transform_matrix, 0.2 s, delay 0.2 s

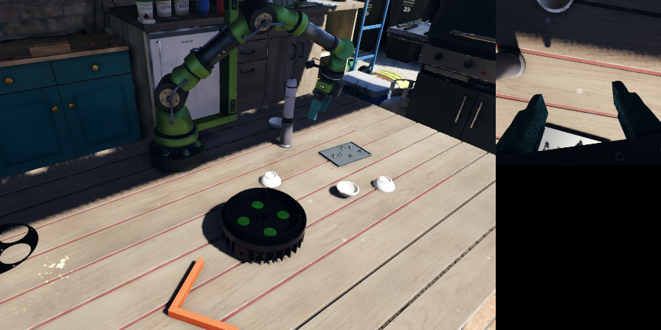R 135 463 99, -19 -8 -98, -34 94 -1, 76. Camera 861 -393 590, -66 51 -55, 59 80 4
matrix: -0.921 -0.341 -0.187 0.135 -0.333 0.940 -0.075 0.463 0.202 -0.007 -0.979 0.099; gripper: 0.076

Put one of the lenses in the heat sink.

matrix: -0.914 -0.343 -0.216 0.050 -0.333 0.939 -0.083 0.439 0.232 -0.004 -0.973 0.091
